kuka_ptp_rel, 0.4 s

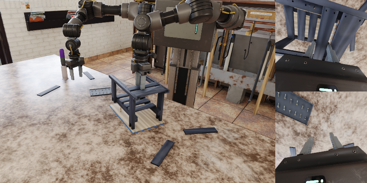R joints 102 75 -128 96 -64 1 -151, 397 -582 116, 0 0 -100, 99 -17 0, 55. L joints 102 -18 -114 68 -68 21 141, 514 -94 209, 0 0 -100, 60 80 0, 40. Torso joints 772. Base. Camera 1364 261 624, -82 -36 -44, -41 91 3

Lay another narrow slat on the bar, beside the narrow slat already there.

R: PTP_REL {A1 0.06, A2 0.04, A3 0.02, A4 0.16, A5 -0.08, A6 -0.09, A7 0.10}
L: PTP_REL {A1 1.76, A2 -1.93, A3 -0.98, A4 -5.42, A5 -1.04, A6 4.51, A7 -4.34}
L: GRIP(39.6)
